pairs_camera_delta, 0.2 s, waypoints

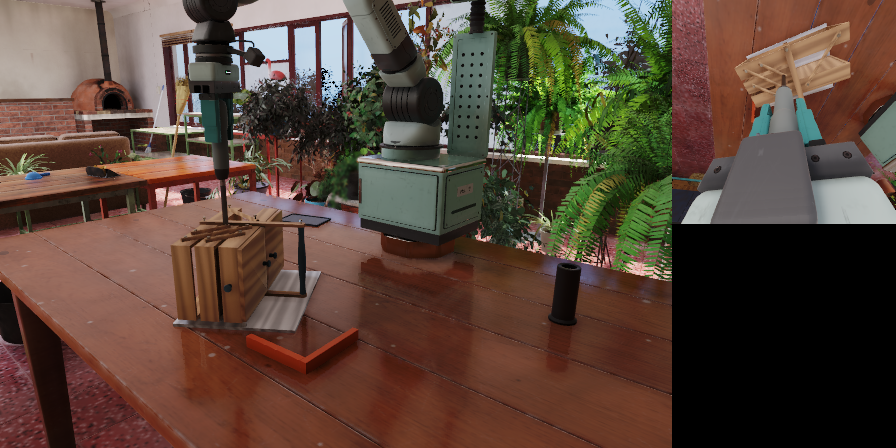R -212 -163 871, 0 96 28, 28 -27 92, 35. Camera 1165, -1 -96 -27

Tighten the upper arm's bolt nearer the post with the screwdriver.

position x=-1 y=+3 z=+2 rotation rx=+0.1 ry=+0.0 rz=+0.1 grip=-35
